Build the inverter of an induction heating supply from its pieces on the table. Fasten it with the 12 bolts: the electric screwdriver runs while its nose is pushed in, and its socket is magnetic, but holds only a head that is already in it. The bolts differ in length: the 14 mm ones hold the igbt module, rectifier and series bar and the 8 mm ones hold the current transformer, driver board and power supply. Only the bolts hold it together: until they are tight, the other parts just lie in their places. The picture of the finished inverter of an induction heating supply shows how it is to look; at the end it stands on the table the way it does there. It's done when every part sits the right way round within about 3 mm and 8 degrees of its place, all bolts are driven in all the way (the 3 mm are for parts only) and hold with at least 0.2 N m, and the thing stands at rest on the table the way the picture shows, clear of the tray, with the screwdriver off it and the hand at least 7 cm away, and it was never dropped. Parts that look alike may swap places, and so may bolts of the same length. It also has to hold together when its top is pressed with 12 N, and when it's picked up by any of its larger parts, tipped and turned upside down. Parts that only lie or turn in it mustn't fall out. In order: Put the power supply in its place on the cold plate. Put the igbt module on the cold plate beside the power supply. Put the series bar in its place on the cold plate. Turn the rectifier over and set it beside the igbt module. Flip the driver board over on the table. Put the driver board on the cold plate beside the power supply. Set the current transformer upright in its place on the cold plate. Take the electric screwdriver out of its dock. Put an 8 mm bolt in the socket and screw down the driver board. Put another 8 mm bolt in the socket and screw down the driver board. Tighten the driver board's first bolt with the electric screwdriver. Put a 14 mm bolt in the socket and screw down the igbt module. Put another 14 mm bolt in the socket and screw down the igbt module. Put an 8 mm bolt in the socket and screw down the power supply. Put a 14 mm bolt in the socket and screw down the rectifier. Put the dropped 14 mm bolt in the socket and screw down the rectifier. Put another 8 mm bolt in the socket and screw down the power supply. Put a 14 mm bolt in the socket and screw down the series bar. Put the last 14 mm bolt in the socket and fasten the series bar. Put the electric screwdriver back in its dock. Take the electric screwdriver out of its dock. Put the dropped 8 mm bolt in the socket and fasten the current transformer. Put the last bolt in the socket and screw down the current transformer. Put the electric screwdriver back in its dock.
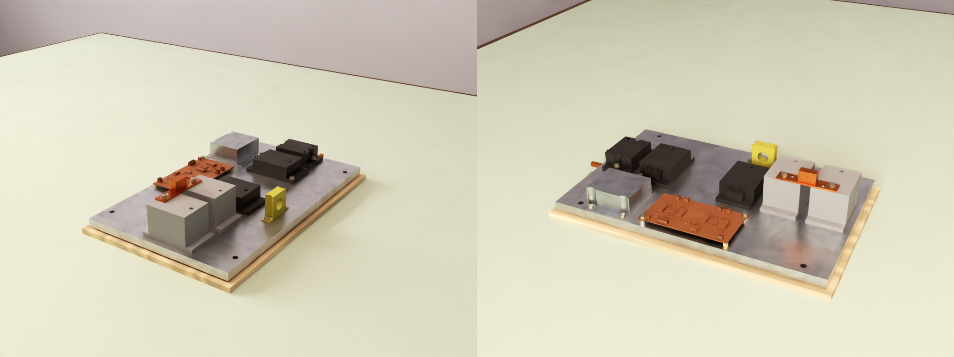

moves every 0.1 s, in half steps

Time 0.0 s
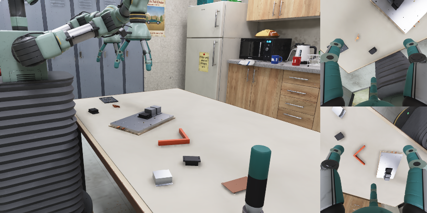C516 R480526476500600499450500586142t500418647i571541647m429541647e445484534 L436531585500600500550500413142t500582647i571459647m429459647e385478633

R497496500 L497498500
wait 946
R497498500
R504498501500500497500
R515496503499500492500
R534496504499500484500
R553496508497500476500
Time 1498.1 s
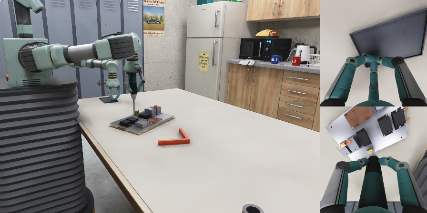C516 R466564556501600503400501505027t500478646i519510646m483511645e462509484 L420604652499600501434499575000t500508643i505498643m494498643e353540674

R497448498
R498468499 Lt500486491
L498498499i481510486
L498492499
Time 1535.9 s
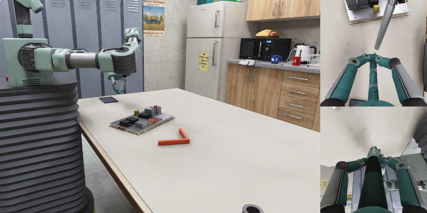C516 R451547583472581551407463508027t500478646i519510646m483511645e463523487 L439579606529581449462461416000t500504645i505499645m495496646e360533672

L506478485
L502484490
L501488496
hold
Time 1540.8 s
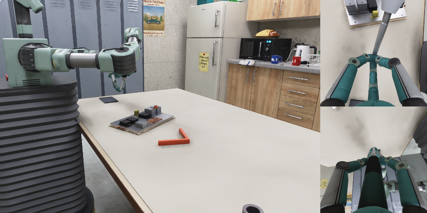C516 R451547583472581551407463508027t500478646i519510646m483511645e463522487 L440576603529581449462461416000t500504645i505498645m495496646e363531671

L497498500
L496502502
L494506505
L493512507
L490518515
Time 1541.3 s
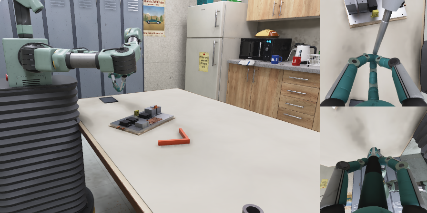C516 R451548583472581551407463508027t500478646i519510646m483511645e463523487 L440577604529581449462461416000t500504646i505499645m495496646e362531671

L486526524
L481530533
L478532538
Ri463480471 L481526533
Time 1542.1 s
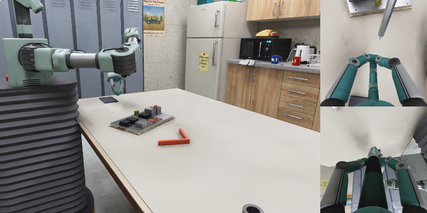C516 R451547583472581551407463508027t500478646i519510646m483511645e463523487 L436583611529581449462461416000t500504646i505499645m495496646e356535674

hold
hold
hold
hold
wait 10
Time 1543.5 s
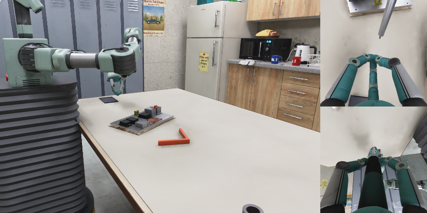C516 R451547583472581551407463508027t500478646i519510646m483511645e463523487 L436583611529581449462461416000t500504646i505499645m495496646e356535674

hold
hold
hold
hold
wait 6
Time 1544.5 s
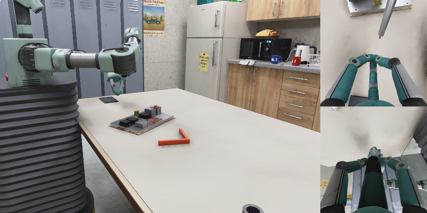C516 R451547583472581551407463508027t500478646i519510646m483511645e463523487 L436583611529581449462461416000t500504646i505499645m495496646e356535674

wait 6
Rm535476468
hold
hold
hold
hold
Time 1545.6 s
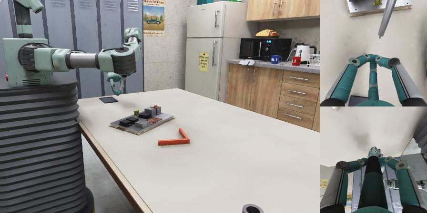C516 R451547583472581551407463508027t500478646i519510646m483511645e463523487 L436583611529581449462461416000t500504646i505499645m495496646e356535674

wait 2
R501494496498500499500 L496496502t500485490i480510485m521514484
R506494492493498495500 L491496509t500495496i491504494m510507493
R517494483488496489500 L483492520503500502500t500505500i503497500m498500499
R526496477482494485500 L475486532508500503500t500507501i505495501m495498500
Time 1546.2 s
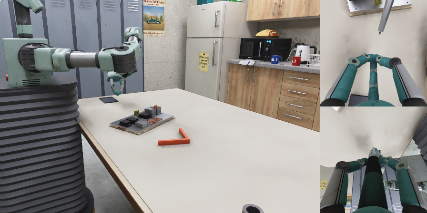C516 R452548582473583549407465508027t500478646i519510646m483511645e464521487 L435583613529581449462461416000t500507646i506499645m493496646e355535674

R540498467471490479500 L466476545514500508500t500505501
R549500458462488474500 L457466558521500512500i503497501
R559500451456486472500 L449456569527500517500
R561500448453484469500 L443448575533500519500
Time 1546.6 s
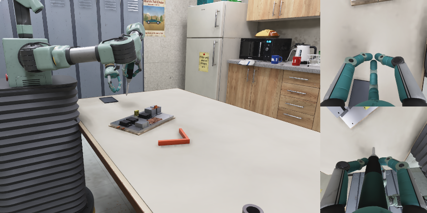C516 R460549576482593532403479507027t500478646i519510646m483511645e463512490 L429579621524587457464467413007t500512647i510494646m489494646e351528677

R560504449455484471500 L438440578538500522500
R555512453458486473500 L436436580542500524500
R544522462466488479500 L438436578543500525500
R532534471474492484500 L439438577542500524500
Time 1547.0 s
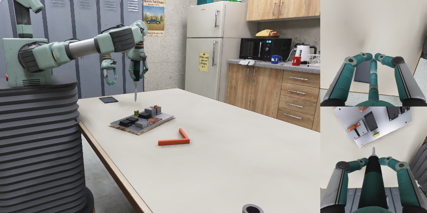C516 R469551569493599510400493503027t500478646i519510646m483511645e462502494 L421572633515595474466480408008t500512647i510494646m489494646e347514678

R520544482482494490500 L443442567538500522500
R511552488 L450450558533500519500
R505550493 L463460542526500516500
R500546497 L472472529519500511500
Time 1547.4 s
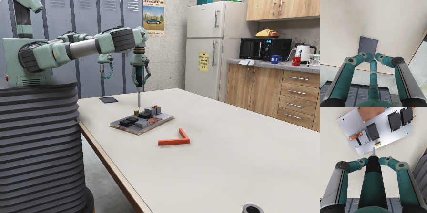C516 R473559566498600500400498500027t500478646i519510646m483511645e462504496 L411563645503600495468496405008t500512647i510494646m489494646e345503677

R498534496 L483482517
R497524498 L490490508507500505500
R497512498
hold
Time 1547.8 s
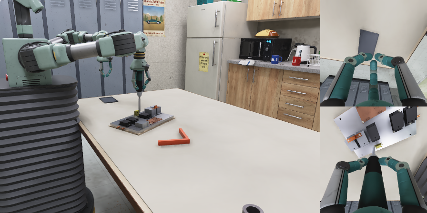C516 R473565566499600500400499500027t500478646i519510646m483511645e463507495 L409561648500600500468500405008t500512647i510494646m489494646e344501676

Ri463479471
hold
hold
hold
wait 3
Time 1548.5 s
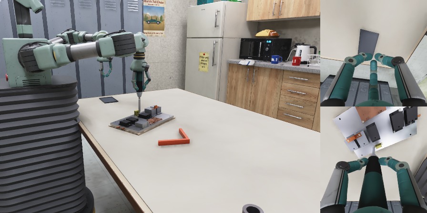C516 R473565566499600500400499500027t500478646i519510646m483511645e463507495 L409561648499600500468500405008t500512647i510494646m489494646e345500676

hold
hold
hold
hold
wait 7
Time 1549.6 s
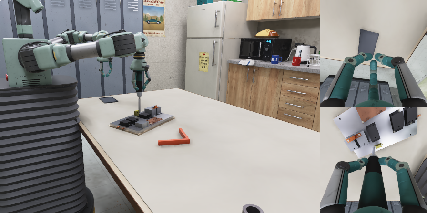C516 R473565566499600500400499500027t500478646i519510646m483511645e463507495 L409561648499600500468500405008t500512647i510494646m489494646e345500676

hold
hold
hold
hold
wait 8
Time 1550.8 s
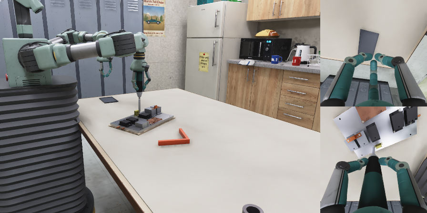C516 R473565566499600500400499500027t500478646i519510646m483511645e463507495 L409561648499600500468500405008t500512647i510494646m489494646e345500676

hold
R497496498
R496498495
R495500494
R493500493
R493500493
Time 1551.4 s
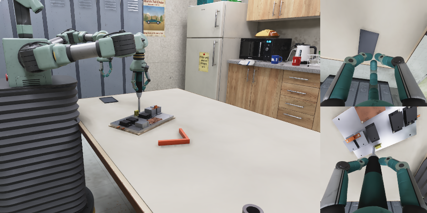C516 R472566565499600500400499500027t500478646i519510646m483511645e463508495 L409561648499600500468500405008t500512647i510494646m489494646e345500676

hold
R496500495
R497500498
R497500498
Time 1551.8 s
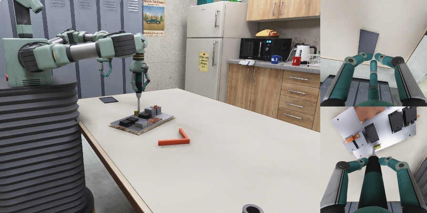C516 R472566564499600500400499500027t500478646i519510646m483511645e463508494 L409561648499600500468500405008t500512647i510494646m489494646e345500676

R497500498
R497500498
R497500498
hold
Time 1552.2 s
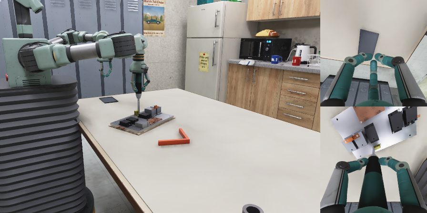C516 R472567564499600500400499500027t500478646i519510646m483511645e463509494 L409561648499600500468500405008t500512647i510494646m489494646e345500676

hold
R498496499
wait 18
Rt500531483
hold
hold
hold
Rt500531482
hold
hold
hold
hold
hold
R498496499
R498498499
R498500499
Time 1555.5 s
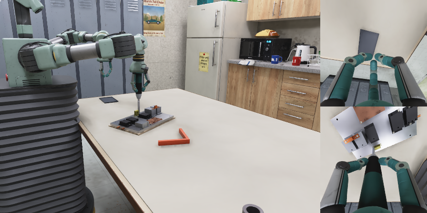C516 R472567564499600500400499500027t500478646i519510646m483511645e463509494 L409561648499600500468500405008t500512647i510494646m489494646e345500676

hold
R497500498
hold
hold
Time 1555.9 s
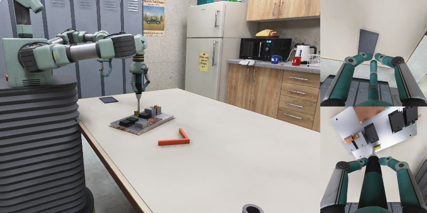C516 R472568564499600500400499500027t500478646i519510646m483511645e463509494 L409561648499600500468500405008t500512647i510494646m489494646e345500676

R498498499
hold
hold
hold
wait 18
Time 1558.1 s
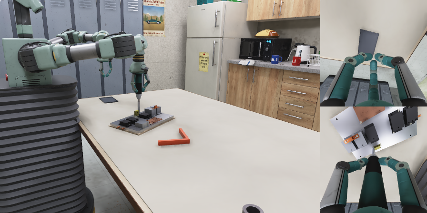C516 R472568564499600500400499500027t500478646i519510646m483511645e463509494 L409561648499600500468500405008t500512647i510494646m489494646e345500676

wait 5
R498500499
R498502499
hold
R498504499
R498506499
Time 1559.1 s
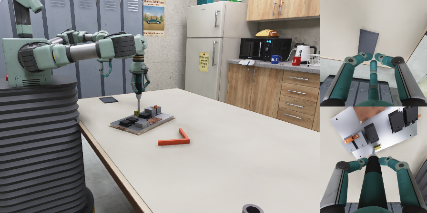C516 R472568564499600500400499500027t500478646i519510646m483511645e463509494 L409561648499600500468500405008t500512647i510494646m489494646e345500676

hold
R498506499
hold
hold
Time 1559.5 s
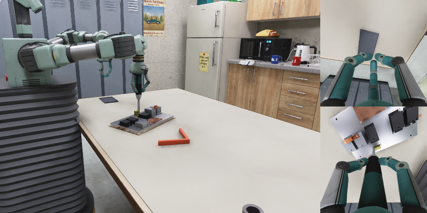C516 R472568564499600500400499500027t500478646i519510646m483511645e463510494 L409561648499600500468500405008t500512647i510494646m489494646e345500676

hold
hold
hold
hold
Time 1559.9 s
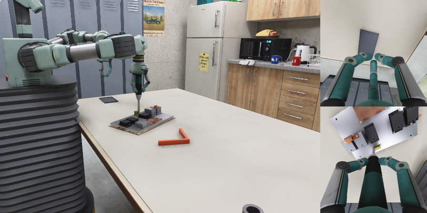C516 R472568564499600500400499500027t500478646i519510646m483511645e463510494 L409561648499600500468500405008t500512647i510494646m489494646e345500676

Ri464479472
Rm534476469
hold
Ri463480472
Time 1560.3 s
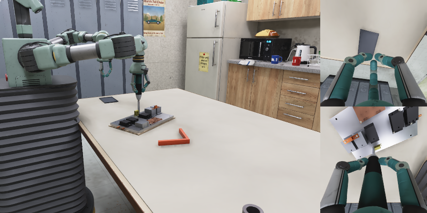C516 R472568564499600500400499500027t500478646i519510646m483511645e463510494 L409561648499600500468500405008t500512647i510494646m489494646e345500676

hold
hold
R497506498
R497520498
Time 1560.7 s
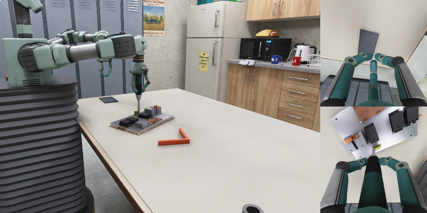C516 R472569564499600500400499500027t500478646i519510646m483511645e463510494 L409561648499600500468500405008t500512647i510494646m489494646e345500676

R498536496
R498544496
R498546496t500532481i463479470m534479472
R500546497
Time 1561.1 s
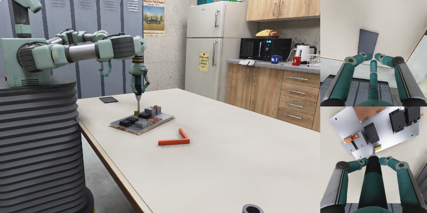C516 R471570564500600501400500500027t500478646i520510646m484512645e463511494 L408560648500600500468500405008t500512647i510494646m489494646e345500676

L504500501
Ri462480471
hold
hold
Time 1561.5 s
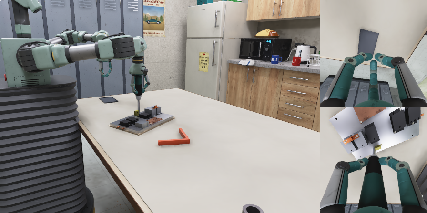C516 R472570565500600500400500500027t500478646i520510646m484512645e463511495 L408561648500600500468500405008t500512647i510494646m489494646e345501676

hold
hold
hold
hold
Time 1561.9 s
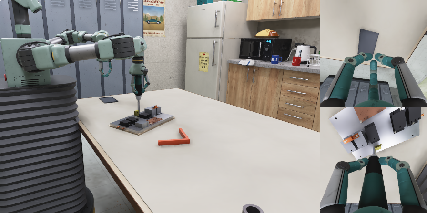C516 R472570565500600501400500499027t500478646i520510646m485513645e463511495 L408561648500600500468500405008t500512647i510494646m489494646e345501676

R499544494
R497548493
hold
R497550493
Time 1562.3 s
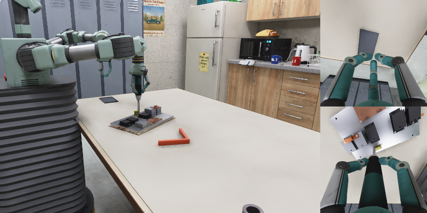C516 R471570565500600501400500500027t500478646i520510646m485513645e463511495 L408561648500600500468500405008t500512647i510494646m489494646e345501676

R499542494
R499524494
R501500496
R501472496
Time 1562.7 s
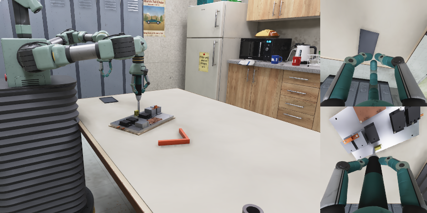C516 R472570565500600500400500500027t500478646i520510646m484513645e463511495 L409561648499600500468500405008t500512647i510494646m489494646e345501676

R500444497
R497424498
R494420498
R492444497
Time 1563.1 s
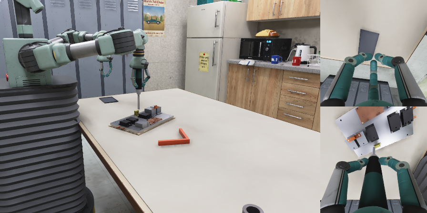C516 R472560564499600500400499500027t500478646i520510646m484513645e462505494 L409561648499600500468500405008t500512647i510494646m489494646e345500676

R496470499
hold
R500494500
hold
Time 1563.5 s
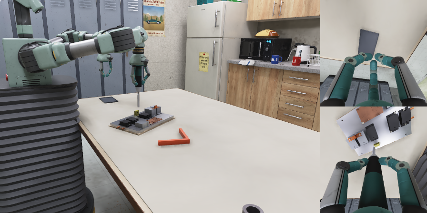C516 R472558565499600500400499500027t500478646i520510646m484513645e462503494 L409561648499600500468500405008t500512647i510494646m489494646e345500676

Ri462479471
hold
hold
hold
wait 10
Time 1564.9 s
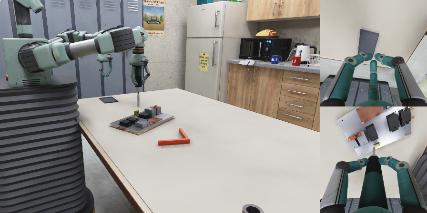C516 R472558565499600500400499500027t500478646i520510646m484513645e462503494 L409561648499600500468500405008t500512647i510494646m489494646e345500676

Rm534478472
hold
hold
hold
hold
hold
hold
hold
hold
hold
hold
hold
hold
hold
hold
hold
hold
hold
hold
hold
hold
Rt500531482
hold
hold
hold
hold
hold
Rm534477471
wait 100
R497490498
R498484496 L496496499
R502476487 L493496500
R506468475
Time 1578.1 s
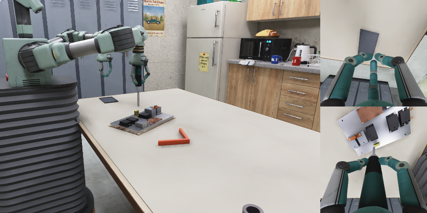C516 R472557564499600500400499500027t500478646i520510646m484513645e462502494 L409561648499600500468500405008t500512647i510494646m489494646e344500676

R508462454 L490496500
R508458437 L489494502
R512458413 L486494502
R515458395 L486492502
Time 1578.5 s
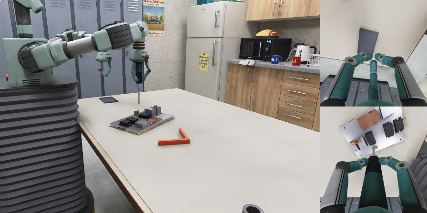C516 R474551556499600501400499500027t500478646i520510646m484513645e460499486 L407560648499600500468500405008t500512647i510494646m489494646e343500677

R518460383 L485492504
R520462377 L482492505
R520462375 L481492506
R520464375 L478492507
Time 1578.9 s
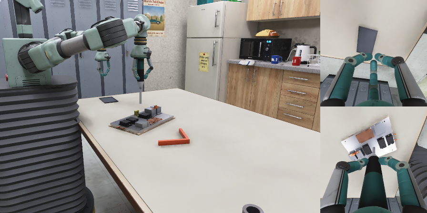C516 R477546539499600501400499500027t500478646i520510646m484513645e456497470 L405560649499600500468500405008t500512647i510494646m489494646e340500677

R518466376 L477492508
R518470376 L474492509
R520476375 L474492509
R518480373 L474490509
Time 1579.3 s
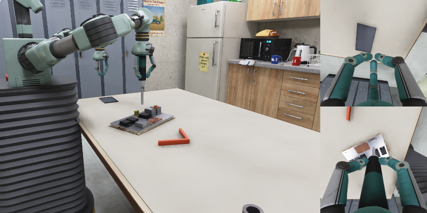C516 R481541517499600501400499500027t500478646i520510646m484513645e450497455 L402559651499600500468500405008t500512647i510494646m489494646e337500678

R519486372 L474490509
R520490370 L473490510
R520492370 L473492510
R518494371 L473492510
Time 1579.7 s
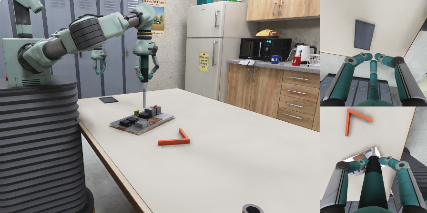C516 R485540496499600501400499500027t500478646i520510646m484513645e442499443 L398557652499600500468500405008t500512647i510494646m489494646e333500679

R518496371500500497500 L474492509
R519496372 L474492509
R520496370 L477492508
R522494371 L479492509
